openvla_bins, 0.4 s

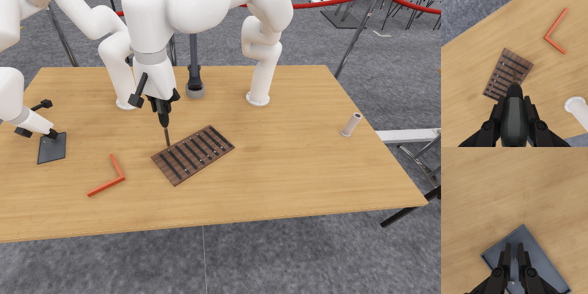R -698 -55 926, 3 37 93, 97 22 -12, 11. L -175 -123 666, -5 64 77, -93 -30 19, 30. Camera 1514, 6 -64 -77

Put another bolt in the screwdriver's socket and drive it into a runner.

129 130 131 128 128 128 31 128 128 128 128 128 128 0
